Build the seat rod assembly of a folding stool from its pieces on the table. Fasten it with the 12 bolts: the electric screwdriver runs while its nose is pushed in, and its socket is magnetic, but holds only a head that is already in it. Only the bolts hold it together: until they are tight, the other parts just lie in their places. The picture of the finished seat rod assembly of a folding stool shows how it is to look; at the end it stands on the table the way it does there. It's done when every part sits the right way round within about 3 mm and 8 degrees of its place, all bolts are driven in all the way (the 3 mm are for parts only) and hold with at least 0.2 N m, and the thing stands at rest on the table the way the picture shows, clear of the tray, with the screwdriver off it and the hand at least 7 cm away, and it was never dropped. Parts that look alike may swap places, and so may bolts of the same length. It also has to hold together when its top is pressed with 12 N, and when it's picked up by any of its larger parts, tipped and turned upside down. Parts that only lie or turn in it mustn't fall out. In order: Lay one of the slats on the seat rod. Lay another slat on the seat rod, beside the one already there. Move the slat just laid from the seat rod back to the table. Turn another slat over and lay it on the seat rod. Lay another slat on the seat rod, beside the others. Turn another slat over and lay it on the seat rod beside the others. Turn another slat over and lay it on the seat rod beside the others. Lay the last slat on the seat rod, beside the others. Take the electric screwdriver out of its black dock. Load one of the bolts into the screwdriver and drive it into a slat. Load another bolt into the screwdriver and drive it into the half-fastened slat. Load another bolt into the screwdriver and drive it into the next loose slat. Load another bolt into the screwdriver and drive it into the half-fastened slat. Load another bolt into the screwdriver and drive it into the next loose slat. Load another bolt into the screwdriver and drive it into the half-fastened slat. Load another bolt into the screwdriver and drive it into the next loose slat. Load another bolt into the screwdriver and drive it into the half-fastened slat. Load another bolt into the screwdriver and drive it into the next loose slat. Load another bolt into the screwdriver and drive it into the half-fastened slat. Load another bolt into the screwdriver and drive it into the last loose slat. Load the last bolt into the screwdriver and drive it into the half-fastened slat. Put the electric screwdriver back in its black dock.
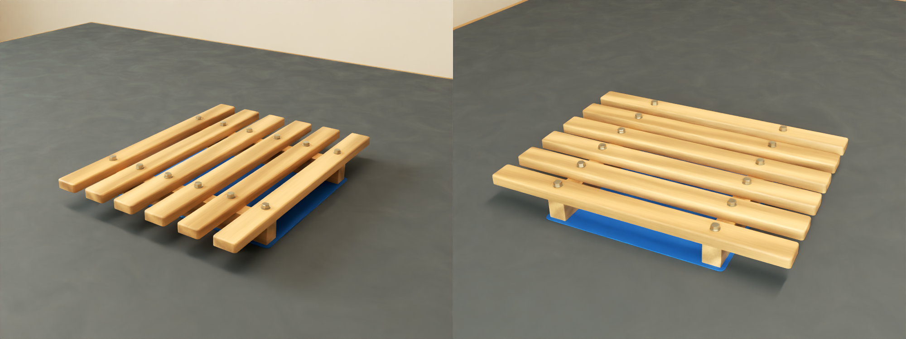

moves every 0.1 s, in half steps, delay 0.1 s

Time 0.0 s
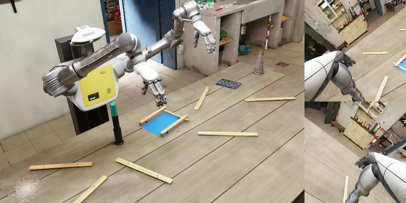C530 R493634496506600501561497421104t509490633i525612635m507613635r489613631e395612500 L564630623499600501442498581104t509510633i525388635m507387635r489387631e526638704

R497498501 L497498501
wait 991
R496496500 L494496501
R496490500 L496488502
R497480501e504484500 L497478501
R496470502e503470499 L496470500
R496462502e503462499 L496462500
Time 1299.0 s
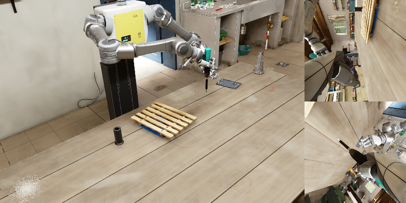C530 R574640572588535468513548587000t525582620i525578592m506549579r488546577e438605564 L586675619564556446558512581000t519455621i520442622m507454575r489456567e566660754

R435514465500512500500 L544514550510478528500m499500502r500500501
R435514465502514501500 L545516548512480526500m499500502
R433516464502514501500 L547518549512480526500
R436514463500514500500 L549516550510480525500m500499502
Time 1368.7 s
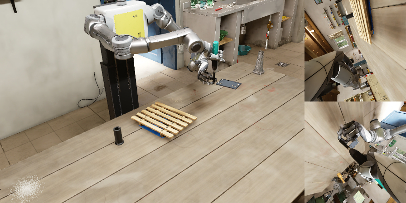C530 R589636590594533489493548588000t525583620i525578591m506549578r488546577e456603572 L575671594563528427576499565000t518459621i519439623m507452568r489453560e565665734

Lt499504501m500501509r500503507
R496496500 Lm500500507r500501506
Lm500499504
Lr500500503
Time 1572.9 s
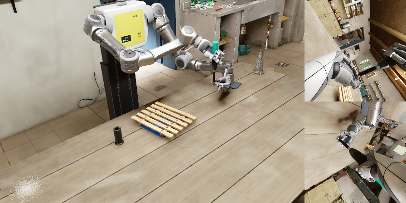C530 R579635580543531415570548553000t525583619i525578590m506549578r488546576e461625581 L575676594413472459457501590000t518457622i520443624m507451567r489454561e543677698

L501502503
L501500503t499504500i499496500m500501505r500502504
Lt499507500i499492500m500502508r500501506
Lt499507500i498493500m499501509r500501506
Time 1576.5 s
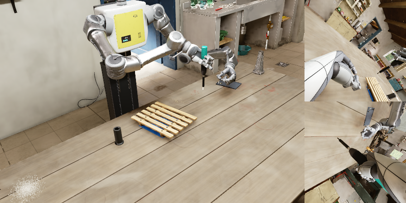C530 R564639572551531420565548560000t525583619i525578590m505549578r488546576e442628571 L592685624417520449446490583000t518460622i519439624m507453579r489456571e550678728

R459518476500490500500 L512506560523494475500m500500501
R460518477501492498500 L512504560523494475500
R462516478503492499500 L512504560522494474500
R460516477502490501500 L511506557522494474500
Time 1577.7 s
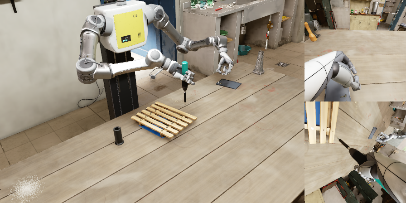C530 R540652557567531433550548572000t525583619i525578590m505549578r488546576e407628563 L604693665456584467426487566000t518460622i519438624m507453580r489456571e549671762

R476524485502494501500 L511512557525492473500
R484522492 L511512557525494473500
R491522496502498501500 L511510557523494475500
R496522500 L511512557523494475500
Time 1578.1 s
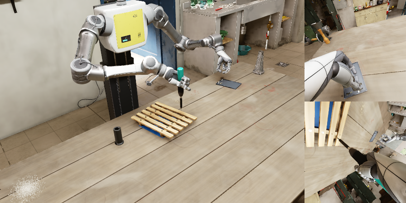C530 R535658553570531436547548574000t525583619i525578590m505549578r488546576e401628563 L608696678476595481420492559000t518460622i519438624m507453580r489456571e545670770

R497520501 L512516555523492475500
R497518501 L509524546521494478500
R497516501 L503536535515496484500
R499514502 L503540521509498489500
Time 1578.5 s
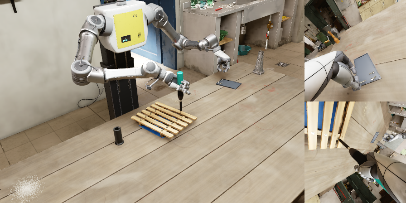C530 R535663553570531436547548575000t525583619i525578590m505549578r488546576e401631564 L611700691494600497416497554000t518460622i519438624m507453580r489456571e541669775

R498510503 L501538510
L501526503
R497498501
hold
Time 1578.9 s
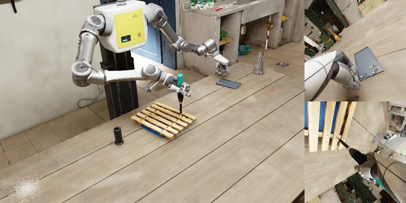C530 R535666553570532436547548575000t525583619i525578590m505549578r488546576e401633565 L612707694499600501415498553000t518460622i519438624m507453580r489456571e538671776

hold
hold
hold
hold
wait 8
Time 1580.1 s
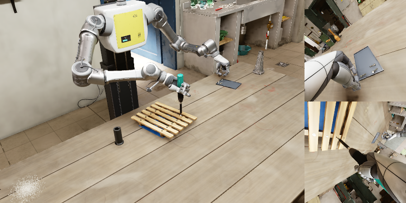C530 R535666553570531436547548575000t525583619i525578590m505549578r488546576e401633565 L612708694499600501415498553000t518460622i519438624m507453580r489456571e537671776

hold
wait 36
R497500501
R500504500
R500506500
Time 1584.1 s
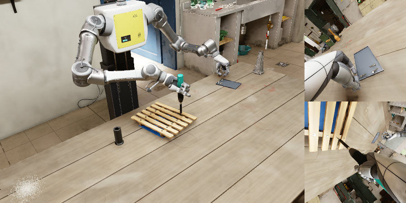C530 R535666553570532436547548575000t525583619i525578590m505549578r488546576e401633565 L612708694499600501415498553000t518460622i519438624m507453580r489456571e537671776

R497504501
hold
R497500501
R499500502
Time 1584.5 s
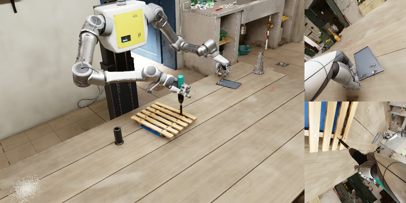C530 R535667553570531436547548575000t525583619i525578590m505549578r488546576e401634565 L612708694499600501415498553000t518460622i519438624m507453580r489456571e537671776

R499502502
hold
hold
R496498502
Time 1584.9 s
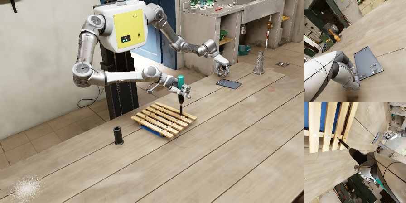C530 R535668553570532436547548575000t525583619i525578590m505549578r488546576e402634565 L612708694499600501415498553000t518460622i519438624m507453580r489456571e537671776

R495500504
hold
R495500504
hold
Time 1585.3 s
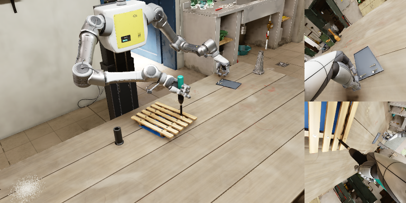C530 R535668553570532436547548575000t525583620i525578590m505549578r488546576e401634566 L612708694499600501415498553000t518460622i519438624m507453580r489456571e537671776

R493500503
hold
R494500501
hold
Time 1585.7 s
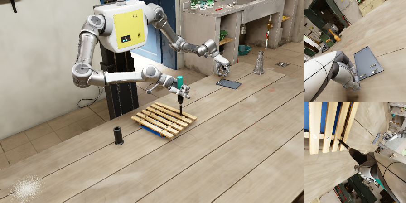C530 R534669553570532436547548575000t525583620i525578590m505549578r488546576e401635566 L612708694499600501415498553000t518460622i519438624m507453580r489456571e537671776

R497496501
R500496500
R500498500
hold
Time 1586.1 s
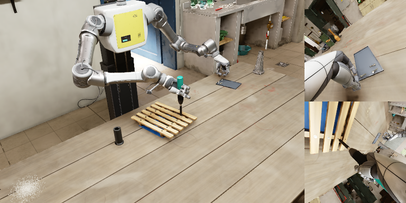C530 R535669553570531436547548574000t525583619i525578590m505549578r488546576e401635566 L612708694499600501415498553000t518460622i519438624m507453580r489456571e537671776

hold
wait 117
R499498502
R497500501
R497502501
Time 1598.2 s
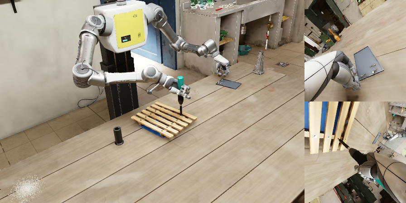C530 R535669553570531436547548575000t525583619i525578590m505549578r488546576e401635566 L612708694499600501415498553000t518460622i519438624m507453580r489456571e537671776

R497504501
R497504501
R497504501
R497504501
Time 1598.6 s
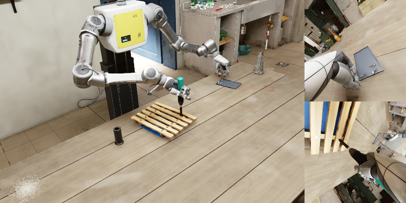C530 R535670553570531436547548575000t525583619i525578590m505549578r488546576e401636566 L612708694499600501415498553000t518460622i519438624m507453580r489456571e537671776

R497506501
R498506499
R498508499
R498508499
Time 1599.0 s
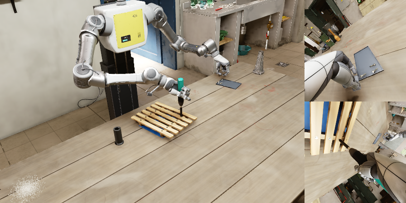C530 R535671553570532436547547575000t525583619i525578590m505549578r488546576e401636566 L612708694499600501415498553000t518460622i519438624m507453580r489456571e537671776

hold
R496506500
R496506500
R497506501
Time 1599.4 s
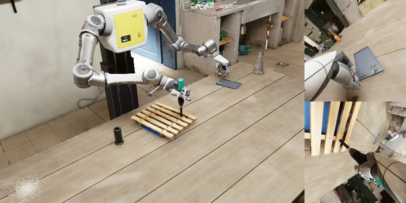C530 R535672552570533436546547575000t525583619i525578590m505549578r488546576e402636566 L612708694499600501415498553000t518460622i519438624m507453580r489456571e537671776

R496506502
hold
hold
R497506501
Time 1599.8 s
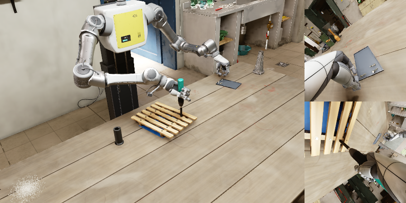C530 R535672553570533436546547575000t525583620i525578590m505549577r488546576e402636566 L612708694499600501415498553000t518460622i519438624m507453580r489456571e537671776

hold
hold
R496506500
R496508500
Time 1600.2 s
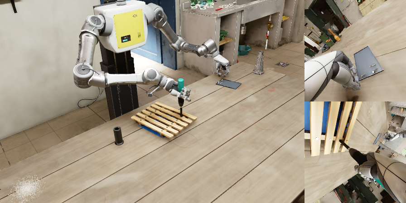C530 R535672553570533437546547575000t525583620i525578590m505549577r488546576e402636566 L612708694499600501415498553000t518460622i519438624m507453580r489456571e537671776

hold
hold
R496506502
R496508502
